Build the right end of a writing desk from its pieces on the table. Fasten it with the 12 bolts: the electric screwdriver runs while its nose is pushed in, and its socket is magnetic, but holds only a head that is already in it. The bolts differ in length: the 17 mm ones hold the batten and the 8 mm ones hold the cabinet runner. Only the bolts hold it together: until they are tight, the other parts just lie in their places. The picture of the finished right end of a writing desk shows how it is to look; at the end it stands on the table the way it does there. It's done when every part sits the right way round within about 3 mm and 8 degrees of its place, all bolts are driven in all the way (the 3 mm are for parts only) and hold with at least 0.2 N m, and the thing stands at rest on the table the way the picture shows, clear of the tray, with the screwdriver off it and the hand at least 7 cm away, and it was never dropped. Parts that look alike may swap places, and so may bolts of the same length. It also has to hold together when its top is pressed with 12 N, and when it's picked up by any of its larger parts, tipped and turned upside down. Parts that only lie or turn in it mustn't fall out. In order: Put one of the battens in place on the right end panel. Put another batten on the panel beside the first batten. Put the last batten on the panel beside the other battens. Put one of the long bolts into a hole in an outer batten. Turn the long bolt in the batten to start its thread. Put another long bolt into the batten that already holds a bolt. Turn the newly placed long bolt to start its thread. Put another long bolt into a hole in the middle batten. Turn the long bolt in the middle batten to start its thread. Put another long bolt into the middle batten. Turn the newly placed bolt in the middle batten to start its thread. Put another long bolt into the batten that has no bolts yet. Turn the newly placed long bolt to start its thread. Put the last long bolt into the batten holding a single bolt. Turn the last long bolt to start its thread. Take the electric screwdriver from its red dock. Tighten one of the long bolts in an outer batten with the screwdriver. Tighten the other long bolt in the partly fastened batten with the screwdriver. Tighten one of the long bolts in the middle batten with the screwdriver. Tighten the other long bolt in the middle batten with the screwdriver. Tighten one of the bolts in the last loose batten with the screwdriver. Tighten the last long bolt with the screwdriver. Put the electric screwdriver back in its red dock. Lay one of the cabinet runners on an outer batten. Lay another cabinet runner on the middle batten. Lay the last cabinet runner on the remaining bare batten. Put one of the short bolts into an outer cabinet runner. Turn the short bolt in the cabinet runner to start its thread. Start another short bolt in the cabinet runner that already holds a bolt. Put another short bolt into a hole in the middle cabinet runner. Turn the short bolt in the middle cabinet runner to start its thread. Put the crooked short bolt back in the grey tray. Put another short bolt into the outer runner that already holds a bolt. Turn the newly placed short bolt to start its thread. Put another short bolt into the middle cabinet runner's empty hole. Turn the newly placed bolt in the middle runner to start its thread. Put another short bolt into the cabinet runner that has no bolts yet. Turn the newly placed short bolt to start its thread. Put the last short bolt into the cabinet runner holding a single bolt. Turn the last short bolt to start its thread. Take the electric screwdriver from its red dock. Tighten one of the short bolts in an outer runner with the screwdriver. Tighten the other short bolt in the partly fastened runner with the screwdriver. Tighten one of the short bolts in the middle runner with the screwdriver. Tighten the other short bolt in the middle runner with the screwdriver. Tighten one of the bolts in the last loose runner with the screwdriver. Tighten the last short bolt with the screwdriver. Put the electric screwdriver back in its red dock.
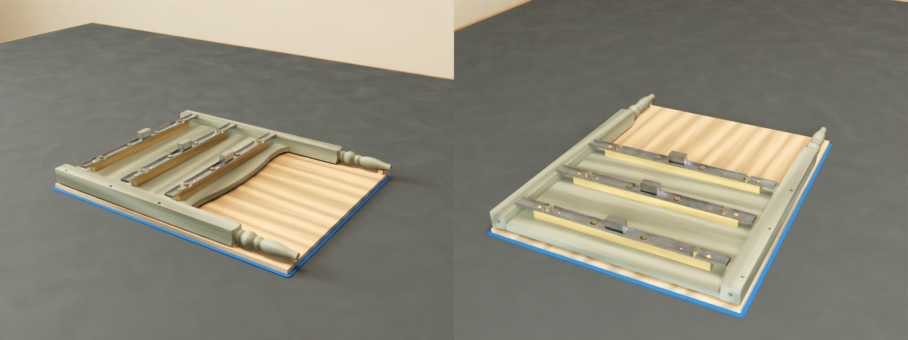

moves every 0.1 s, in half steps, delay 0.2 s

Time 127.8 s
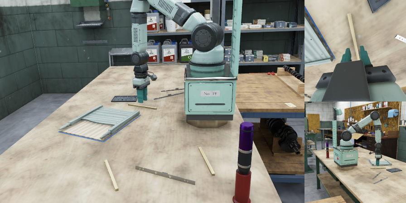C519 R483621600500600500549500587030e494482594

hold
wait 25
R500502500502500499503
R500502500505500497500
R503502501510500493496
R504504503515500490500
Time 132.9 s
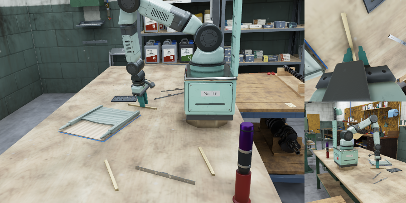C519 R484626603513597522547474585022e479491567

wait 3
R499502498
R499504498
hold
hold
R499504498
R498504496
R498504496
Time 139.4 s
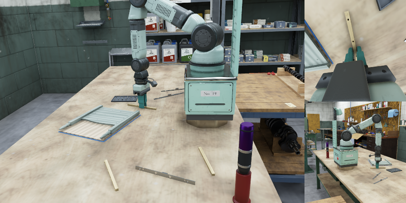C519 R482629599500600500548500588009e490489596

hold
hold
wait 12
R500492500
R500480500
R499468498502490499500
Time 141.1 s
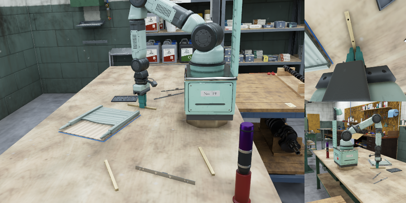C519 R482628599500600500548500588008e490488596

R495458498500474500500
R489452496500458500500
R487452495500448500500
R482458491500440500500
R478464491500438500500
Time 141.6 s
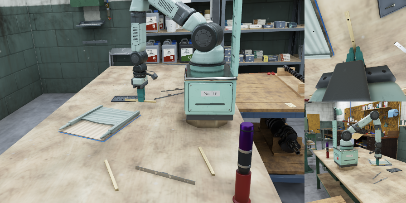C519 R481617599500600500522500597008e495478591

R475470490500438500500
R473474491500436500500
R472478489500436500500
R472482489500438500500
R472488487500436500500
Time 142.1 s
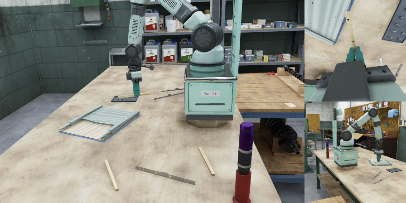C519 R474609596500600500464500593008e499473589

R471492485500438500500
R471494485500436500500
R469494486500438500500
R469496486500436500500
R470498488500438500500
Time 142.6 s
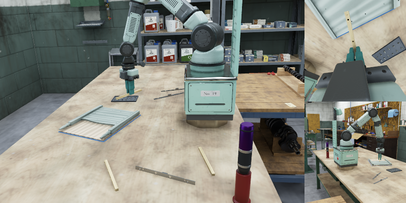C519 R466606592500600500418500557008e500473591

R470502488498436501500
R472504487498438501500
R472506487500438500500
R471508485501438502500
R472512487501436502500
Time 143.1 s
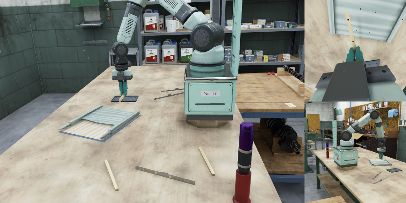C519 R457607588500600500400500495008e498478596

R472516487500436500500
R472516489500440500500
R475520490500440500500
R480522490500446500500
R482524491500450500500
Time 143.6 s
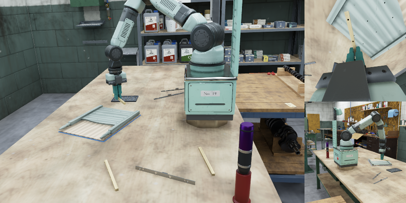C519 R450612585500600500419500441008e495486601

R488524493500456500500
R490524494500462500500
R491522495501470502500
R495520498499478503500
R497518499500484500500
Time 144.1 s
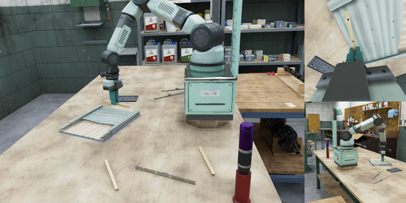C519 R447618583500600500445500416008e491493603

R500514500500488500500
R499510498500490500500
R500508500500492500500
R500506500
hold
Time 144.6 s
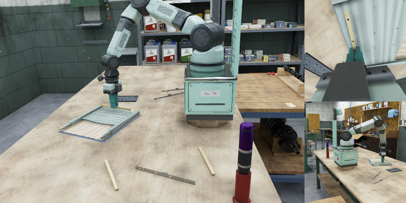C519 R447621583500600500454500411008e490496604

hold
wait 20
R502504499
R503508501
R503510501
R500508500
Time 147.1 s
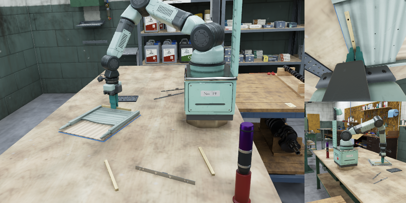C519 R447622583500600500454500411008e490497604

R500506500
R500506500
hold
R500502500
R500502500
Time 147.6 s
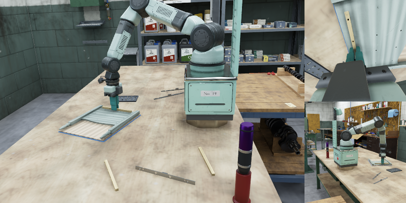C519 R447624583500600500454500411008e489498604

R500504500
hold
hold
R500504500
hold
hold
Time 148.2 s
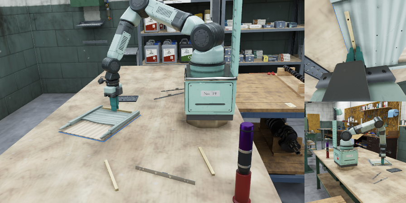C519 R447625583500600500454500411008e489499603

R500500500
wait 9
R499502498
R500502496
R500504496
R503502496
R504502498
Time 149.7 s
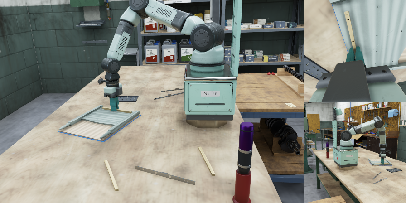C519 R447625583500600500454500411008e488499603

R505502502
R506502504499500498500
R504502505
R501502506
R499504507
R497504504
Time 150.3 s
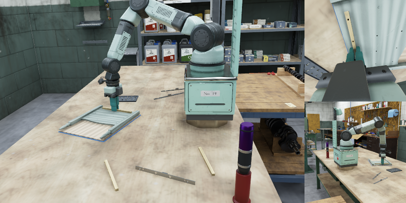C519 R447625583500600500454500411008e489499604

R496502502
R497502499
hold
R500502500
R501502502
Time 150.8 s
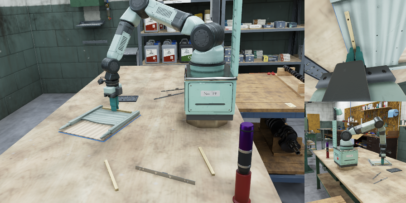C519 R447625583500600500454500411008e489499604

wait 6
Re492490479
hold
hold
R501502502500500500504
R501500502
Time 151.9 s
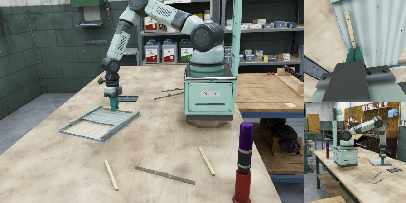C519 R447625583500600500454500411008e488498601

R501500502500500500511
hold
R499498498500500500503
hold
R500500500
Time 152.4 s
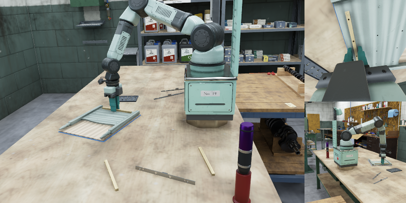C519 R447625583500600500454500411022e488498602

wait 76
R500494500
R500482500
R501470493500502500500
R502464477502508499500
R505462455502512499500
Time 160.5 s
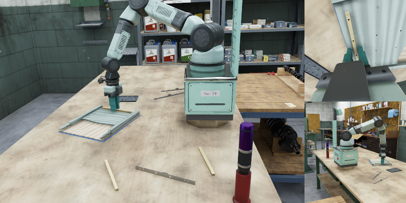C519 R447622583500600500454500411022e489495601

R506464430500514500500
R507472414500516500505
R507476401500516500500
R506482399500514500500
R506486402500514500500
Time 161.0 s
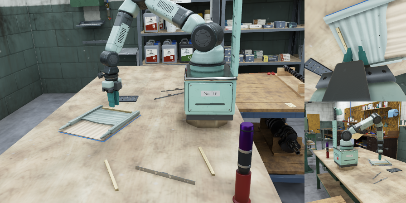C519 R449613564500600500442500418027e488486587

R506488403500514500500
R508488403500514500500
R511490399497514499500
R510492402497512499500
R509496400500512500500
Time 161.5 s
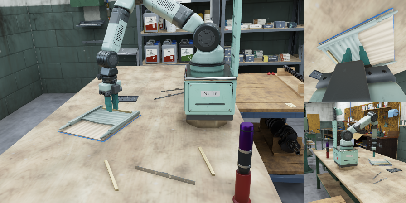C519 R451609539500600501433500426027e485482567

R508498398500512500500
R509500400500514500505
R509500400500514500500
R510502402500512500500
R509504400500512500500
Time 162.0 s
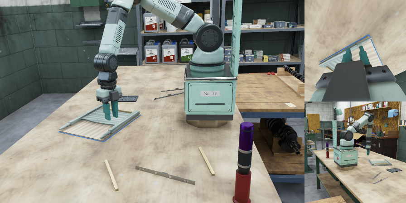C519 R455609510500600500423500436032e483484548

R507504401500514500500
R506506397498514501500
R506508399498514501500
R508510403500512500503
R510512402500512500500
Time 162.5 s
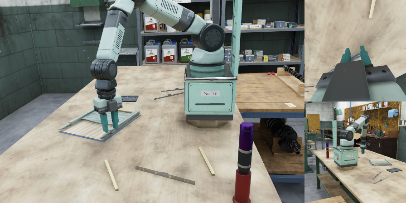C519 R457610483500600500416500446032e484490529

R506516408500514500495
R505518415498514501500
R503516425498512501500
R504516436500510500500
R502518445500510500500
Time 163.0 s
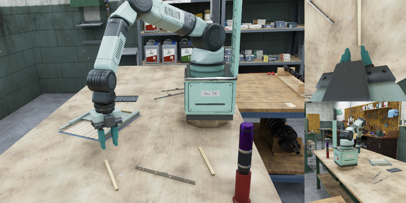C519 R459614459500600500410500456030e487501513

R503520456498508501500
R503518470498506501500
R501516479500506500500
R501516488500506500500
R499512494
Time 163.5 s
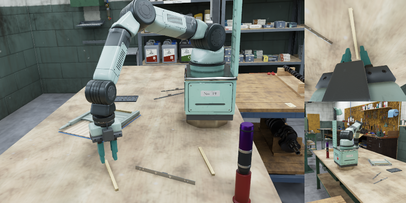C519 R460618448500600500407500462030e488509505

R501510497500502500500
R499508498
hold
hold
hold
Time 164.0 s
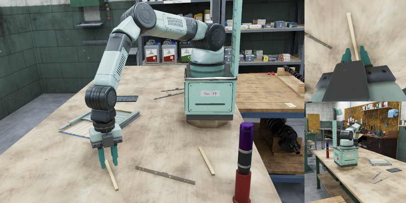C519 R460621447500600500406501465030e489511504

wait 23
R500500500500500500503
R500500500499500503500
R498500501496500506496
R497502499496500511500
R497504499494500516495
R497506499494500519500
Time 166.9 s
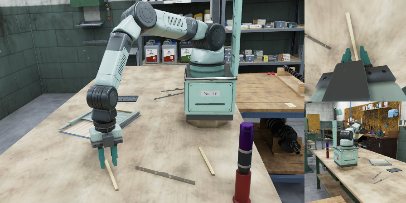C519 R460621447496600498406496465026e490509503

R495506498494502521500
R497506499495502518500
R497504499494500514500
R498506501496500511500
R499508498497500508503
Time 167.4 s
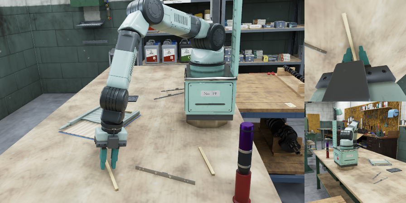C519 R459623447480598493408479467025e496504498

R500508500498500505500
R500510500
R498510501500500500495
R500508500
R501506502
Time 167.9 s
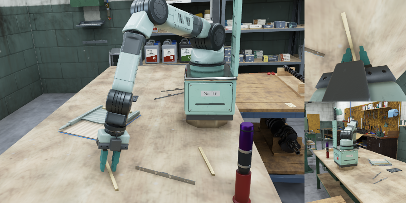C519 R459626447476597491409474467028e499504495

hold
R500504500
R500504500
R500504500
R500500500
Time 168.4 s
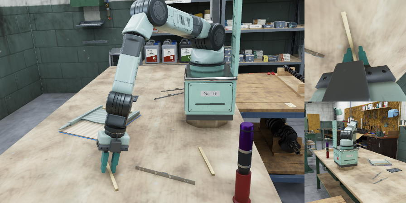C519 R459626447476597491409474467022e499505495

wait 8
R500502500
R500504500
hold
hold
R503504501
hold
R504504500
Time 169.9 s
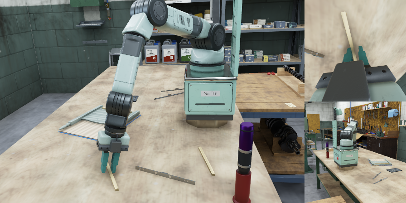C519 R459626447476597491409474467022e499505495

R504504500
R504504500
R504504500
R504504500
hold
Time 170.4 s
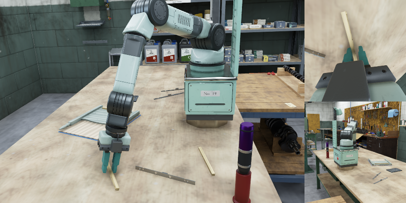C519 R460627447476597491409475467023e499505495

R503504501
hold
hold
R500502500
R503500501
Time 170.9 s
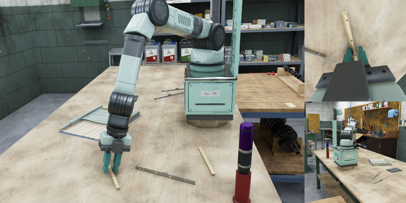C519 R460627447476597491409474467023e499505494

hold
R503498501
R503500501502500499504
R504500500505500488500
R503502501507500479500
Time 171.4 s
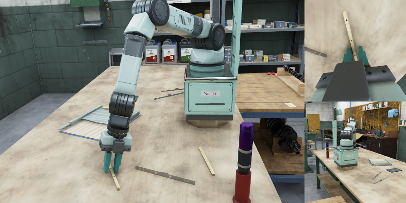C519 R461627448476597492409475467023e500505494

R501504502507500474500
R503506501507500474500
R503506501507500479500
R503504501506500484500
hold
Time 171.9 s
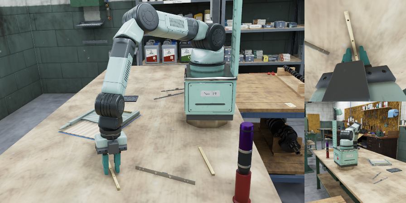C519 R462628448498600500406498466027e489513502

R498500501
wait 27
R500500500500500500494
hold
hold
hold
R500500500500500500494
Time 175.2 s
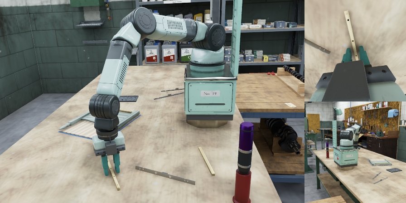C519 R462628448500600500406500466020e488515503

hold
R500500500500500500495
hold
R500500500500500500497
hold
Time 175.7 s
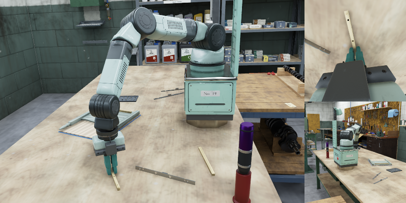C519 R462628448500600500406500466009e488515503

hold
hold
R500500500500500500497
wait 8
R500494500
R500482500
R498464505500510500500
R496450515500524500500
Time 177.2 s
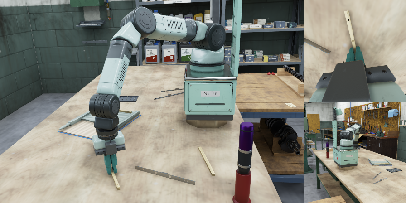C519 R462627448500600500406500466008e488514503

R493444537500538500500
R491448560500546500500
R489456579499552498500
R487464588501552497500
R486472596502552499500
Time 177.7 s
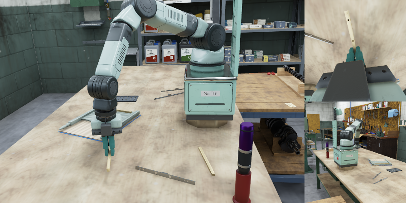C519 R460613460500600499400500501008e489498511

R487480597500552500500
R489484596500550500500
R490484598502550499500
R488486599501550497500
R486490598499548498500
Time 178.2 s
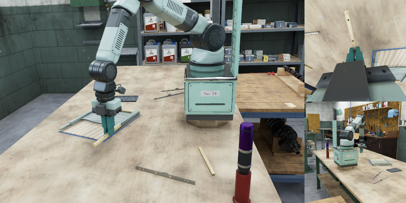C519 R456608486500600500412500547008e490485523

R485492601500548500500
R486494598500546500500
R485498601502548499500
R485502601502548499500
R486504598500548500500
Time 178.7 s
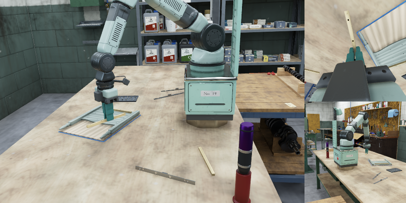C519 R452606513500600500442500581008e490479537

R486506600500548500500
R487510602500550500500
R491514596500548500500
R489518596502550499500
R488518590502548499500
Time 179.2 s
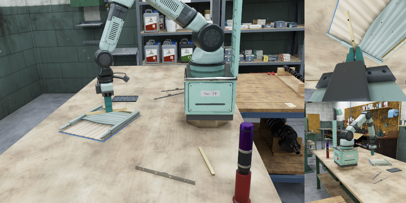C519 R448608540500600500484500599008e487478550

R487520584501546502500
R490524571501542502500
R491526560500538500500
R494526547500532500500
R495524536500528500500
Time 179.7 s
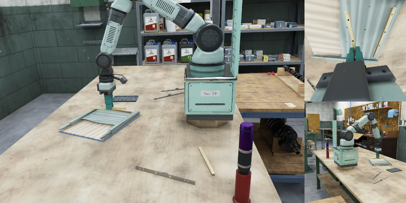C519 R445615562500600500528500596008e483483559

R495522522500522500500
R497518512500516500500
R499516507500510500500
R500514504501508502500
R498510501501506502500
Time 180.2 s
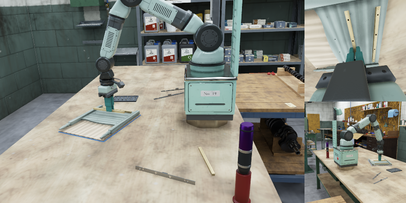C519 R444620566501600500542500591008e480488562

R499506498500504500500
R500502500
hold
hold
hold
hold
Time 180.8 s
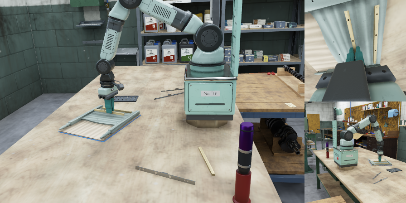C519 R444621567500600500545500589008e480489562

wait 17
R500502500
R500506500
R500510500
R502510499
R501508497
hold
R499504498
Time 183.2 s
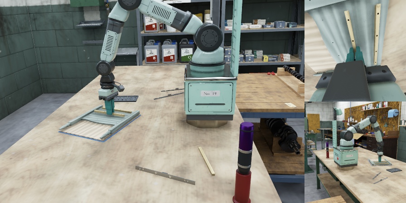C519 R444623566500600500545500589008e479491562

R500504500
R500504500
R500504500
R500504500
R501504502
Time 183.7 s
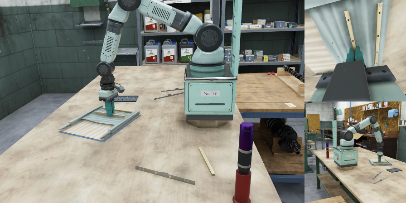C519 R444624566500600500545500589008e478492562

R501504502
R500500500
hold
hold
hold
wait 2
